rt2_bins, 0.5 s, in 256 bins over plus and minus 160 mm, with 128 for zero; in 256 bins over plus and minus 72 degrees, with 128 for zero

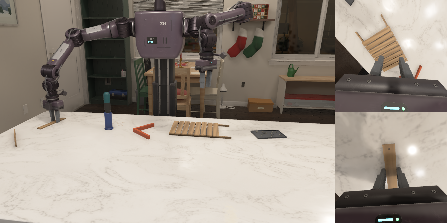R 400 -553 772, -1 0 -100, 21 98 0, 26. L 463 294 1021, 1 0 -100, 82 -57 0, 38. Base. Camera 1710 316 1273, -94 -15 -30, -16 99 0

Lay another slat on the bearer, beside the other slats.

0 129 133 155 128 127 132 205 128 128 128 128 128 128 168 128 128 128
